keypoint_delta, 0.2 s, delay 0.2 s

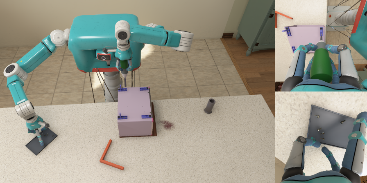R -558 1055 612, 0 100 0, -91 0 -41, 9, tips 0 -11 111, 96 0 108, 0 11 111, -96 0 108. L -72 742 802, -1 100 0, -74 -1 67, 28, tips 0 23 122, 21 0 123, 0 -18 122, -21 0 122. Base. Camera 1088, -1 76 65, 100 1 0

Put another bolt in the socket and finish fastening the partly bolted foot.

R500500500504500502496500498t500500500i500500500m500500500r500500500 L501492500511500491489500510t500477487i460495469m499538470r539495471
